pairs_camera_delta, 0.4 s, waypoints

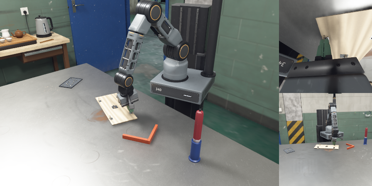R -49 82 1301, 15 78 61, -89 37 -26, 0. Base. Camera 1477, -2 -88 -47

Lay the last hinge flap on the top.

position x=+1 y=+3 z=+2 rotation rx=-0.1 ry=+0.0 rz=+0.0
